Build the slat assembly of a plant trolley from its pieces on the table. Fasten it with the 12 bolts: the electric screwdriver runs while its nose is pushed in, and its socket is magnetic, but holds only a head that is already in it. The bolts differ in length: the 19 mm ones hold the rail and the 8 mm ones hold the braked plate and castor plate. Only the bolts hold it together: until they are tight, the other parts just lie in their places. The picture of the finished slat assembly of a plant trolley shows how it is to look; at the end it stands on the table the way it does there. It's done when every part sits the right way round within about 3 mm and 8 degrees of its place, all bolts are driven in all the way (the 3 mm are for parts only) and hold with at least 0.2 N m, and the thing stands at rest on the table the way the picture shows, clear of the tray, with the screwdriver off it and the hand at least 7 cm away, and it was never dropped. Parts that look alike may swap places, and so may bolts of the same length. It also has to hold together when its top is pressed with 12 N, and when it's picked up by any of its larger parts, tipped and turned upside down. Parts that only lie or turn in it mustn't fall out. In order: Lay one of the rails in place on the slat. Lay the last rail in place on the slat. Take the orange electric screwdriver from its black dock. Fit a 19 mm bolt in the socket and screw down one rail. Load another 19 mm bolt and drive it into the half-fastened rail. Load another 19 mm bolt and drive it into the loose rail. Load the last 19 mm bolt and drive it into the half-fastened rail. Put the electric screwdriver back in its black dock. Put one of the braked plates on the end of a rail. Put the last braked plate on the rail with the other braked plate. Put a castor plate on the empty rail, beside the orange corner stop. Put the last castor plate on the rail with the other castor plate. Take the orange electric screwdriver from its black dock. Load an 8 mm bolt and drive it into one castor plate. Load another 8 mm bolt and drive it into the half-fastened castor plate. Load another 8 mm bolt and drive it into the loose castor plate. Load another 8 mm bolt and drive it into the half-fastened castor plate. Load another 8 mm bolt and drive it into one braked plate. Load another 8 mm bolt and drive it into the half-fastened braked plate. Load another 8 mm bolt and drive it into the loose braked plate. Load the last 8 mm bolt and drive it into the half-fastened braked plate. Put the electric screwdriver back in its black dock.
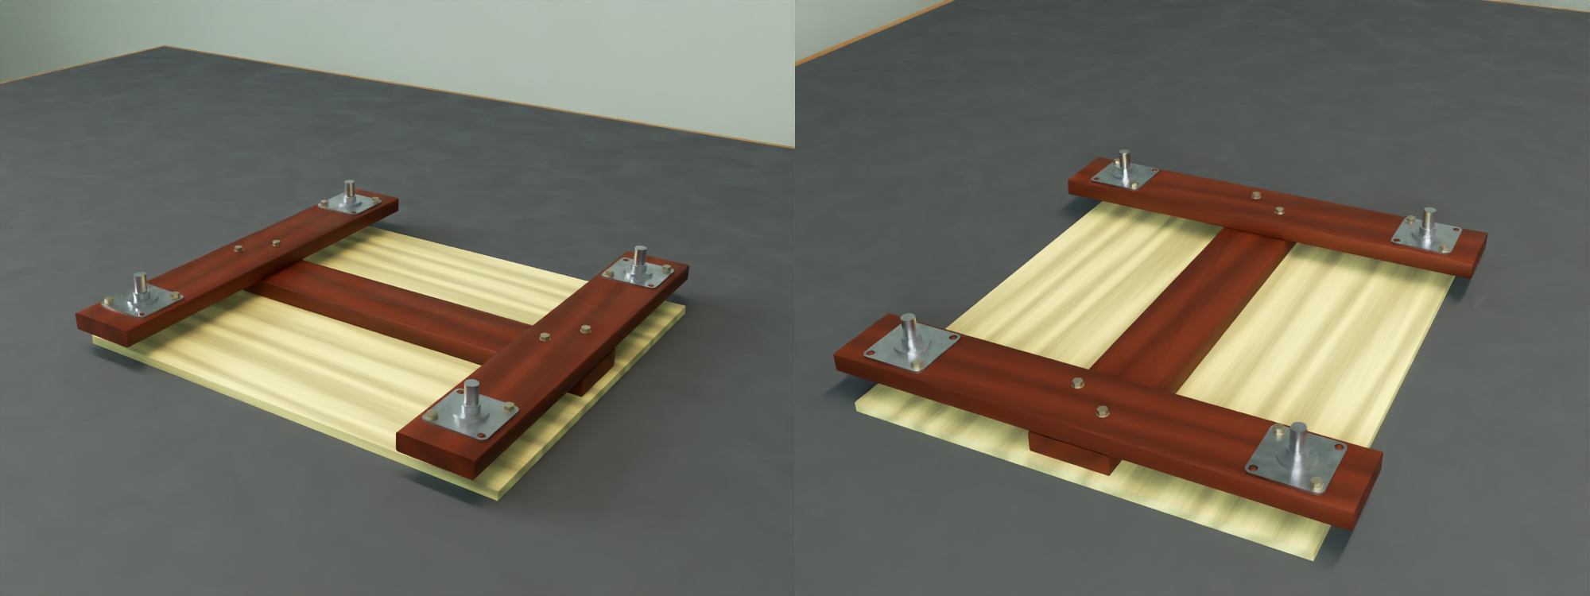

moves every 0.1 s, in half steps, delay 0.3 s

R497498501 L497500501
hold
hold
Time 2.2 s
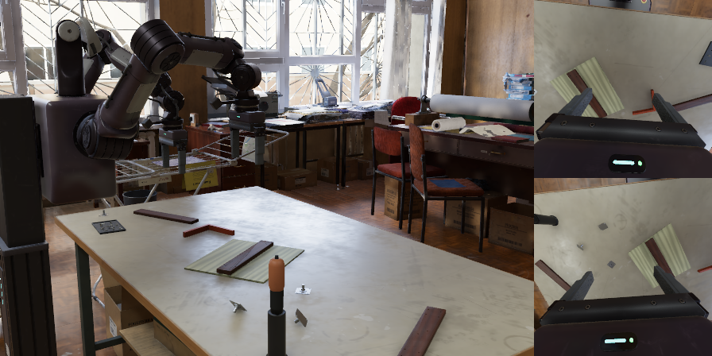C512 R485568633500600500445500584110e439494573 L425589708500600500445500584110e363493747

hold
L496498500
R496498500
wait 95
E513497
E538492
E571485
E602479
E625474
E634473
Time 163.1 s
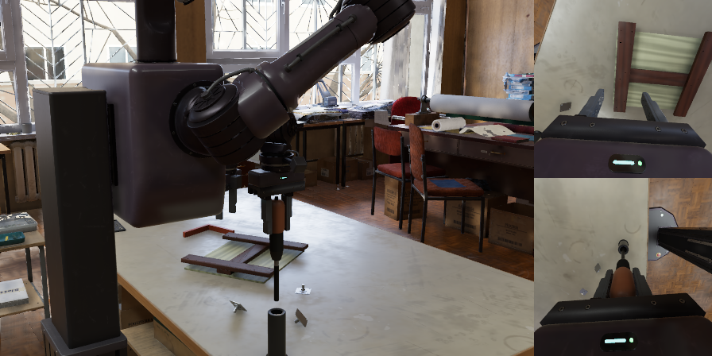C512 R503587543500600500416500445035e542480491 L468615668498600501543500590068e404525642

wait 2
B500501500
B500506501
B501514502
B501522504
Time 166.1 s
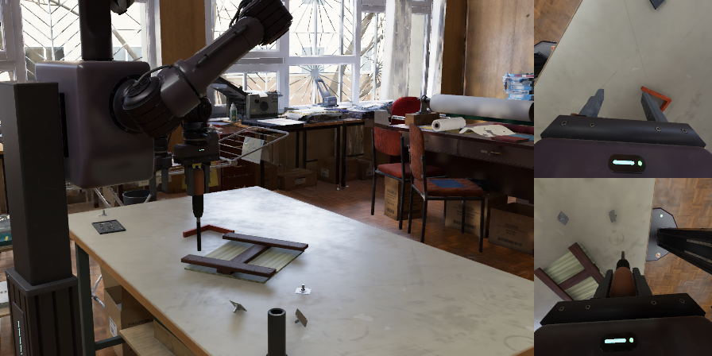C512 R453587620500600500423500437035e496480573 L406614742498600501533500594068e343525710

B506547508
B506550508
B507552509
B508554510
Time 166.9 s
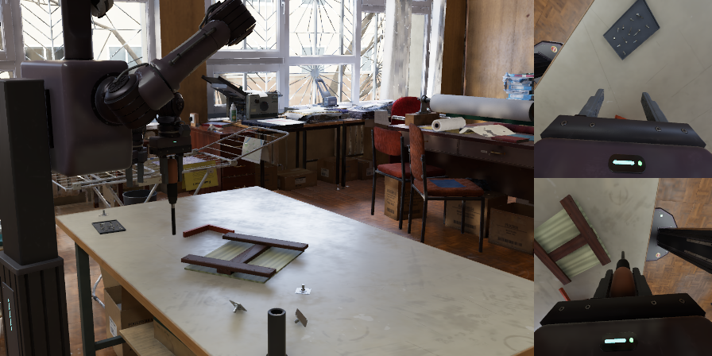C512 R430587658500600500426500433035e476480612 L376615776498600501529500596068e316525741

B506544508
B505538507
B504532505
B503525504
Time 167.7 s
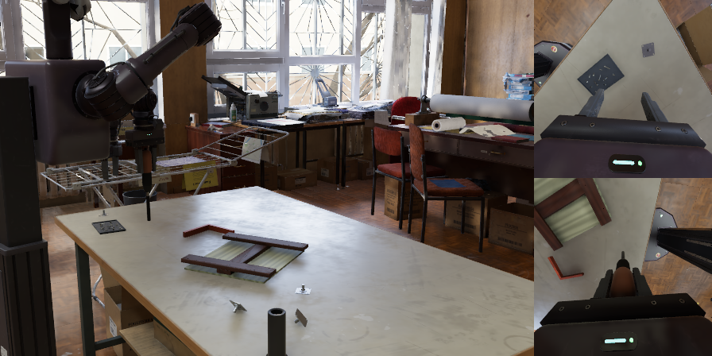C512 R407587691501600500429500430035e454480648 L347615807498600500524500597068e289525769

hold
hold
hold
hold
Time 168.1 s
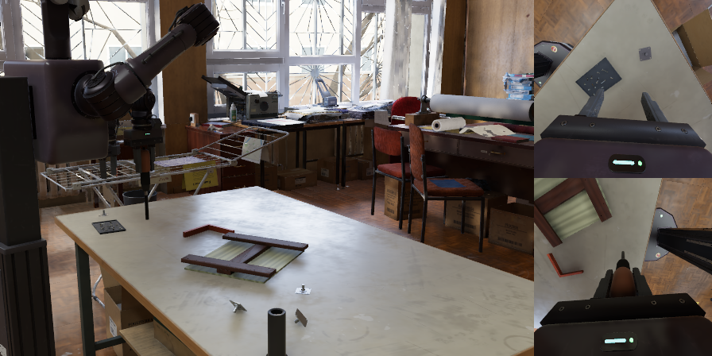C512 R405587694500600500429500429035e453480650 L345615810498600501524500597068e287525771

hold
hold
hold
hold
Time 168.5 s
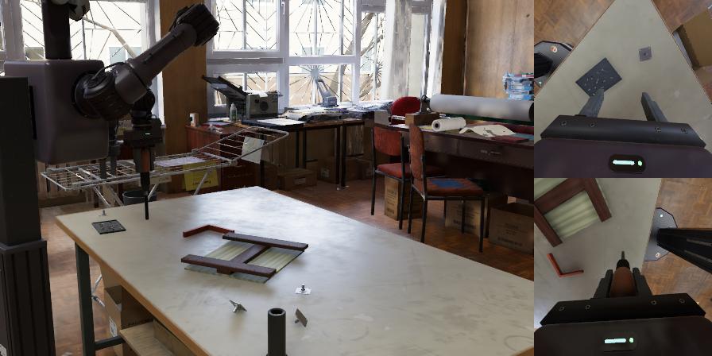C512 R405587694501600500429500429035e453480651 L345615810498600500524500597068e287525771

hold
hold
hold
hold
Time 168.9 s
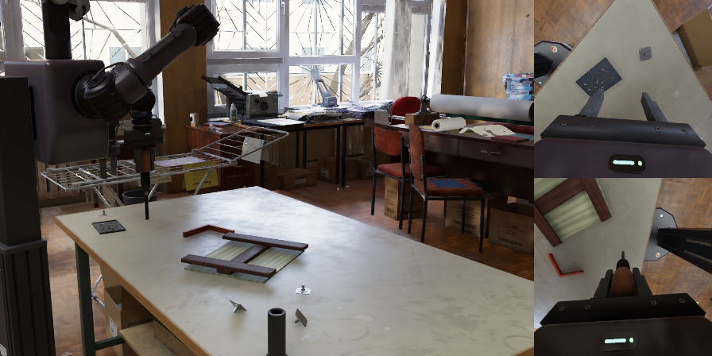C512 R405587694500600500429500429035e453480651 L345615810498600501524500597068e287525771

hold
hold
hold
hold
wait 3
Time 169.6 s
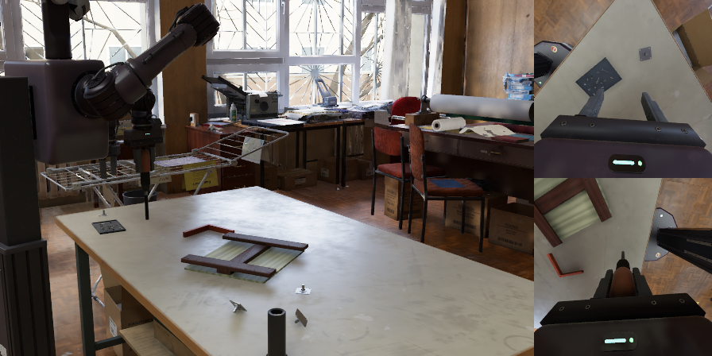C512 R405587694500600500429500429035e453480651 L345615810498600501524500597068e287525771

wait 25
L499500496500498500460
R507500499503500503500 L499506493500492500460
R517504503506500506500 L497516489500482500460
R531510511510500510500 L496532482501466499460
R547514521516500515500 L494548475501450499460
R561518526520502520500 L493564470501434499473
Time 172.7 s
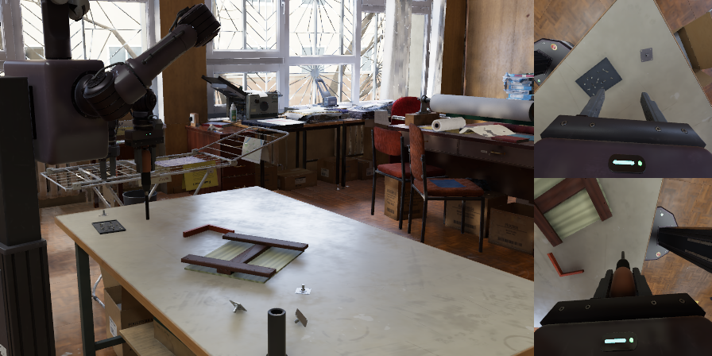C512 R406587695499600501429500429035e454480650 L345617809498600500519500598058e287526771

R572522529524502521500e546552416 L493574468501424499500
R577524530526500522500 L491578463501422499500
R577524530524500524500e536576420 L490578465501422499500
R577524530524500524500e529586428 L493576468500430497500
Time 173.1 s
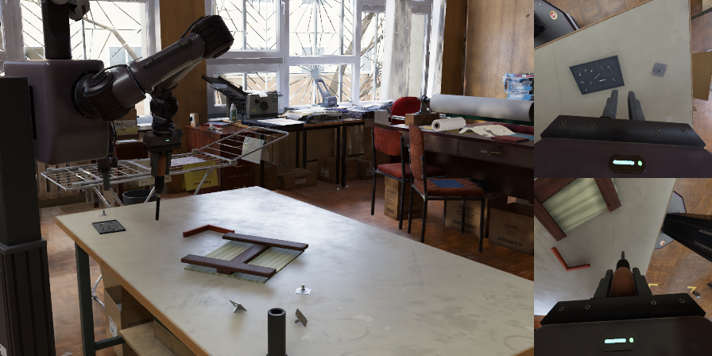C512 R415591699488599512429500430035e463488637 L343627805499600500484499599018e286528770

R578524529526502522500 L496570473500442497500
R578522532526502522500 L497560483501458499500
R575522532526500522500 L498546490500476500500
R568520528523500520500 L497528494500488500500
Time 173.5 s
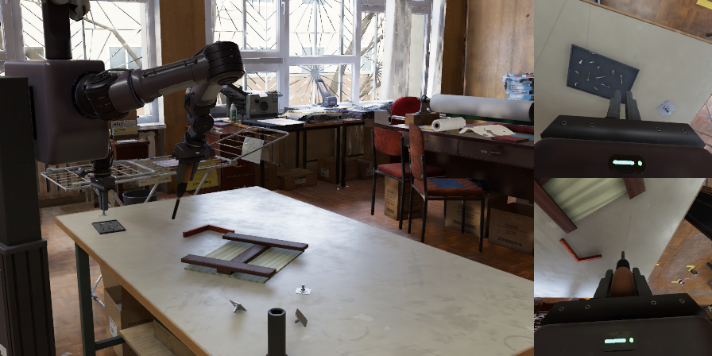C512 R435598708468589532429500430035e471504619 L342647797500600500428500569008e287533771

R557514522519502518500 L499512496
R540506514513502513500 L499504499
R524502507510500507500
R511498503
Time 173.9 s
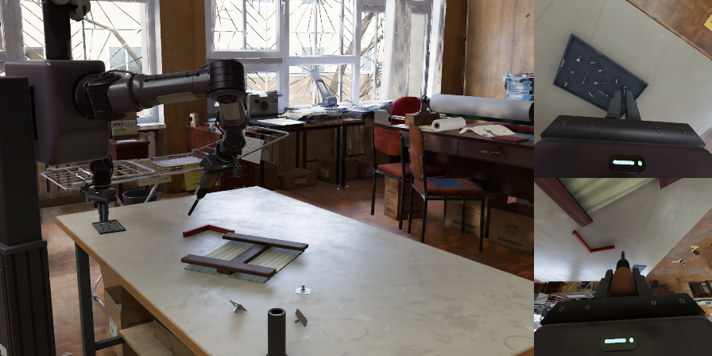C512 R451603715455576547428500430035e473514613 L342656796500600500417500556008e290538771

hold
hold
hold
hold
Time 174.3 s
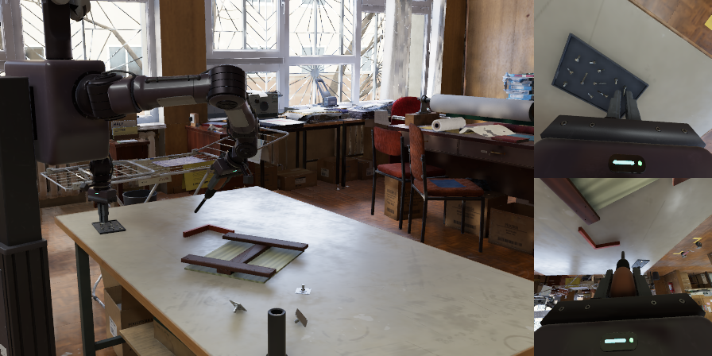C512 R456604717451571551428501430035e473518613 L341657796500600500417500556008e290538771

hold
R500498497501500501500
hold
hold
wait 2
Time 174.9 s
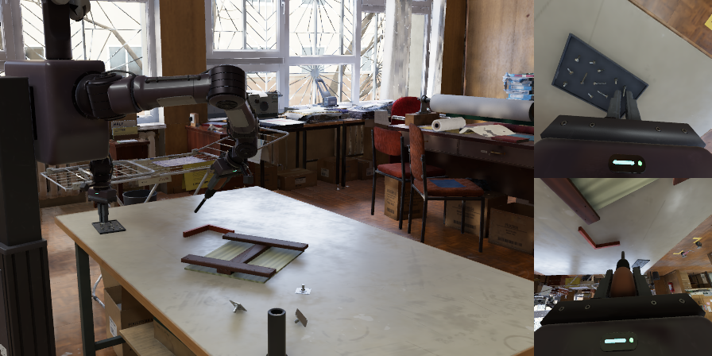C512 R456604717451571551428501430035e473518613 L341657796500600500417500556008e290538771

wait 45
L497500497e510496504
L496506499500502500500
L497508500
L499510499500502500500
L499506499
hold
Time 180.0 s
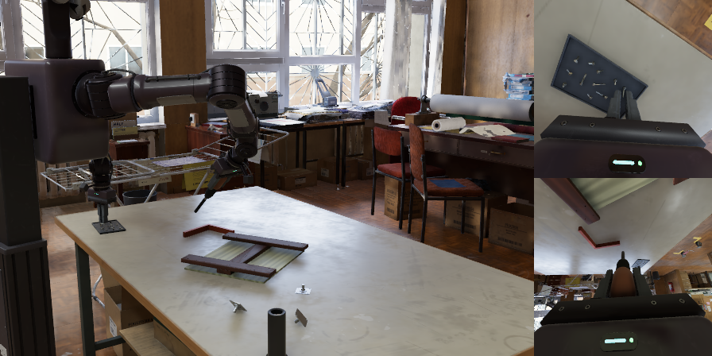C512 R456604717451570551428501430035e473518613 L341657796500600500417500556008e291537772

hold
hold
hold
hold
hold
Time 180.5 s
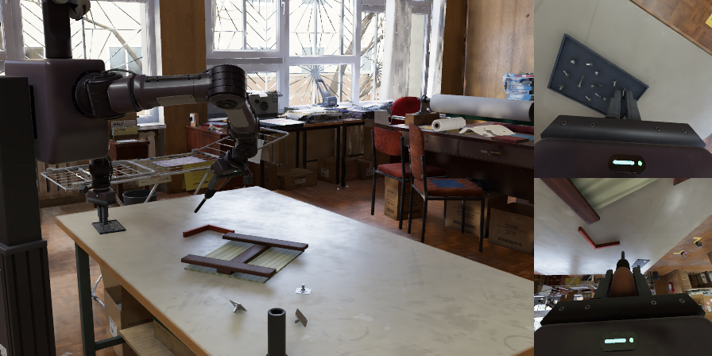C512 R456604717451570551428501430035e473518613 L341659796500600500418500558008e292538772

hold
hold
hold
hold
hold
hold
hold
L499500499500500500492
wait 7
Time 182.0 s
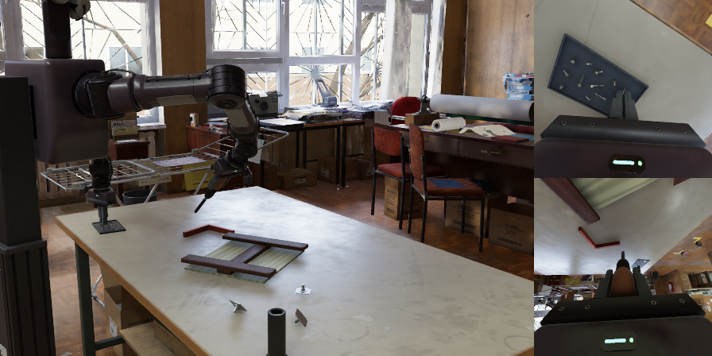C512 R456604717451570551428501430035e473518613 L341659796500600500418500558003e292538772

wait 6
L497498497
L497492497
L500482497500504500500
L504472496500510497500
L515470490499522496500
L527472481497542494500
L538478476496562493500
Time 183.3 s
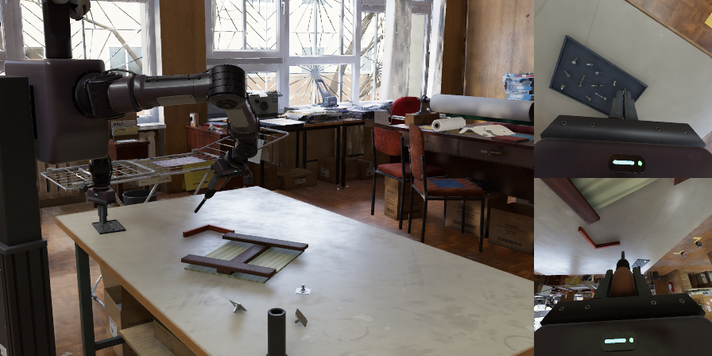C512 R456604717451571551428501430035e473518613 L341657796500600500419500559002e291537771

L551486471496578490500
L559490466496586487500
L558490464497590486500e534498514
L558490464500590483500
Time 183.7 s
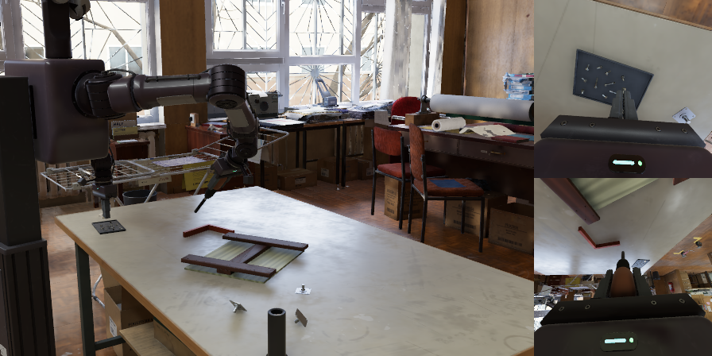C512 R456604717451570551428501430035e473518613 L347652792504600497441505581002e290535771

L558492464501590482500
R497496497 L556492463503590480500
L556490463504590479500
L556490463505590477500e540496511
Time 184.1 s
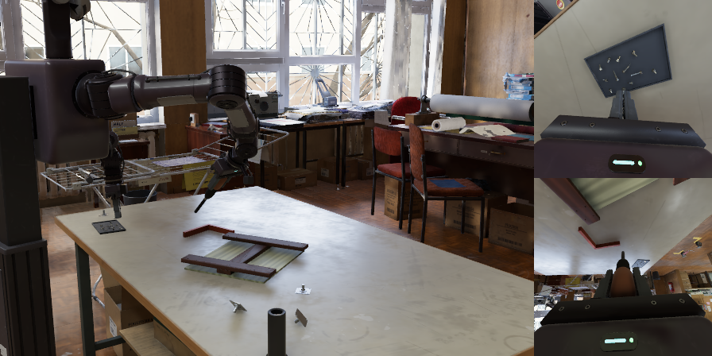C512 R456604717451570551428501430035e473518613 L360650785510599490507509599002e296535774

L558492464507588476500
L560492464510588473500
L558492464511588472500
L556490463511586472500e543494508
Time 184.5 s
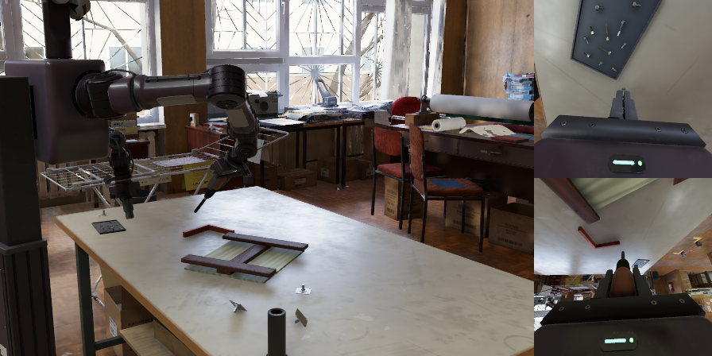C512 R456604717451570551428501430035e473518613 L373648777517597483570500571002e302535776

L556490463511586469500
L558488464514586466500
L556490463517584466500
L556492463518582464500
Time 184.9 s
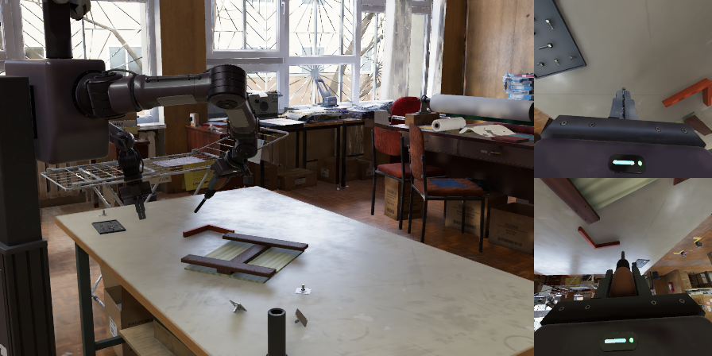C512 R456604717451570551428501430035e473518613 L386647769523595477597479511002e311534778

L558492464519582463500e554492500
Re501500507 L559490463519582463500
L558488464522580460500e545504497
L555490464524580459500
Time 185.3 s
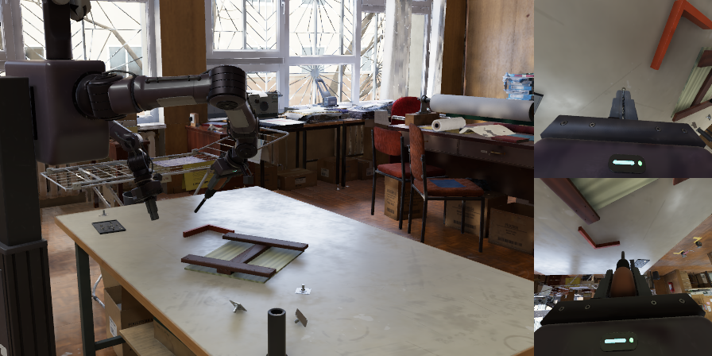C512 R456604717451570551428501430035e473518613 L399645761530591470574458448002e319534778

L555488467525578457500
L555490467524578456500e541512493
L555490467525576455500
L552490467526570456500
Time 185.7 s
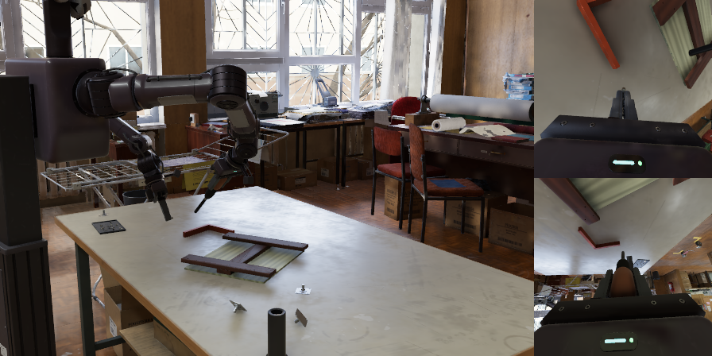C512 R456604716451570551428501430035e473518613 L413643753536586464514457411002e329533778

L549484467525560460500e541502490
L539482469518546470500e528510491
L529480476511530480500
L518482481507516490500
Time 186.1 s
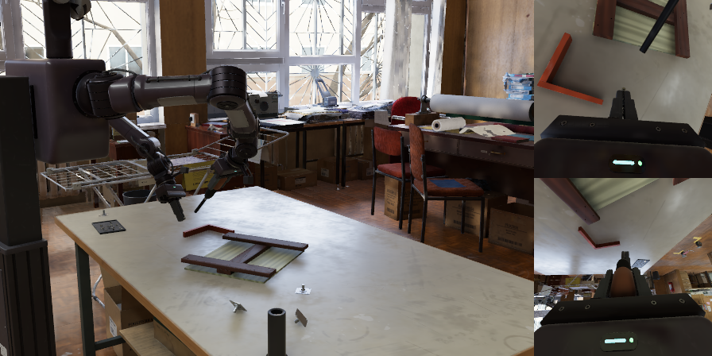C512 R456604717451570551428501430035e473518613 L426641746542581458450482415002e338534776

L510484487
L504490493
L500494497499500499500
hold
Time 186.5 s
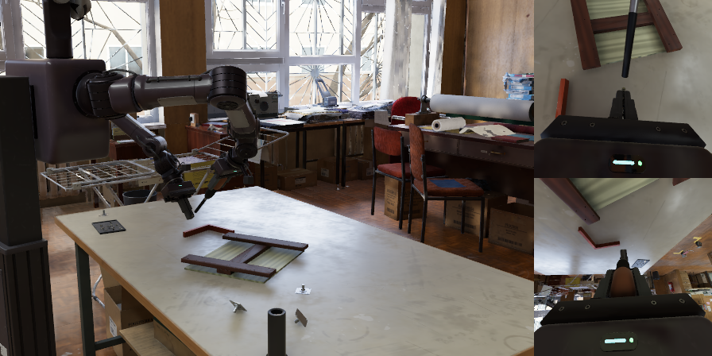C512 R456604716451570551428501430035e473518613 L433637741544578455429500430002e343534775

L497500500500500500500
L497500500
hold
hold
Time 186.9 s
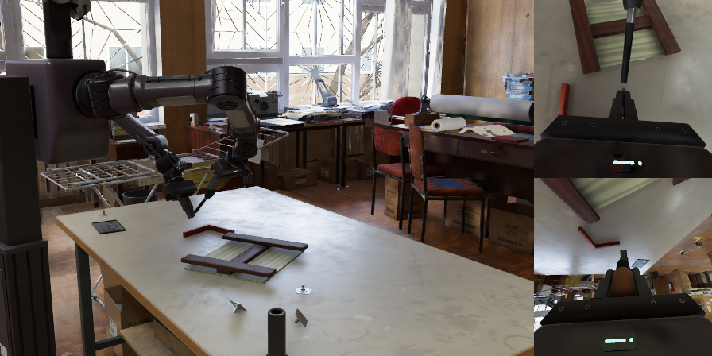C512 R456604716451570551428501430035e473518613 L434636740544578455428500430002e343533775

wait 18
L499494499
L504490496
L506488494
L503488494
L500492497
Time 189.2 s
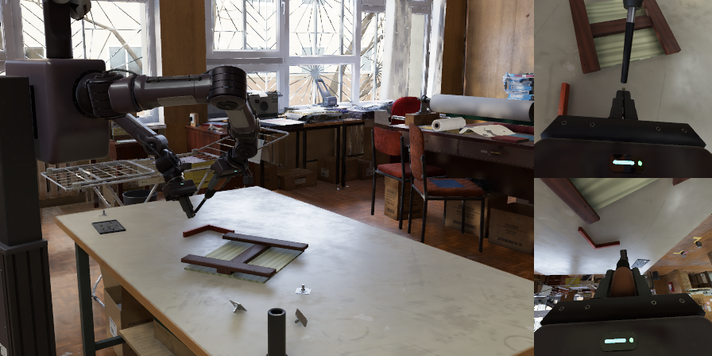C512 R456604716451570551428501430035e473518613 L434636740544578455428500430002e343533775

L500498497
hold
L500498500
L499496501
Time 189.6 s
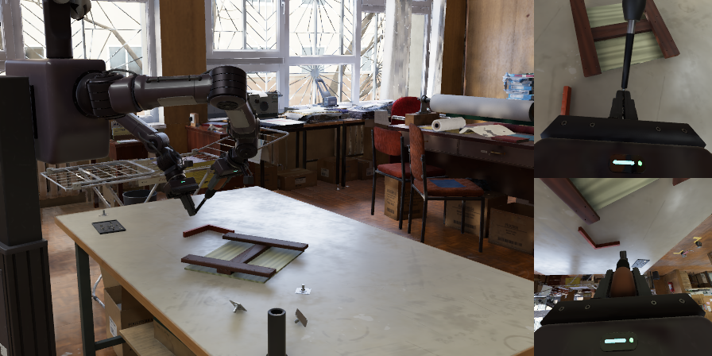C512 R456604716451570551428501430035e473518613 L435634739544578455428500430002e344532775

L497494500
L496494499
L494496497
hold
